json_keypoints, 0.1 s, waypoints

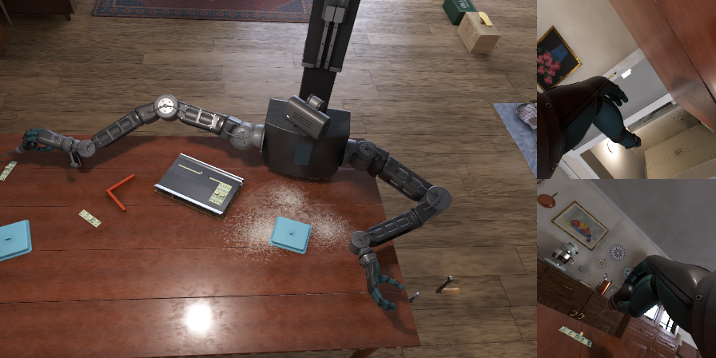R 237 -1065 163, 8 -88 -47, 5 -46 89, 28, tips 16 27 124, 21 69 125, 4 69 124, -12 66 122. L 577 390 114, 42 91 0, -91 42 0, 75, tips 15 -2 125, 21 -92 126, 4 -92 125, -12 -92 122. Base. Camera 1141 -77 1419, -60 -2 -80, -15 99 8
{"right": {"points": [228.3, -958.7, 218.5, 236.2, -1053.5, 141.6, 238.5, -1075.6, 183.7], "thumb": [15.6, 26.6, 123.9], "index": [20.9, 69.3, 125.2], "middle": [4.4, 69.1, 124.4], "ring": [-12.2, 65.5, 121.5]}, "left": {"points": [526.7, 281.3, 114.0, 534.2, 410.1, 113.7, 620.2, 370.3, 113.6], "thumb": [14.6, -2.1, 124.7], "index": [21.3, -91.8, 125.8], "middle": [4.1, -91.8, 125.2], "ring": [-12.4, -92.0, 121.5]}, "base": [0.0, 0.0, 0.000]}

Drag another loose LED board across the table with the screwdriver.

{"right": {"points": [228.5, -958.3, 219.8, 236.7, -1056.7, 149.6, 238.4, -1072.0, 179.1], "thumb": [19.8, 60.8, 109.9], "index": [19.6, 43.9, 115.6], "middle": [4.2, 61.3, 122.0], "ring": [-12.3, 66.1, 121.6]}, "left": {"points": [526.8, 280.9, 114.9, 534.2, 409.7, 113.1, 620.3, 369.8, 113.7], "thumb": [14.6, -1.9, 124.6], "index": [21.3, -92.0, 125.8], "middle": [4.1, -91.7, 125.3], "ring": [-12.3, -92.1, 121.5]}, "base": [0.1, -0.1, 0.000]}
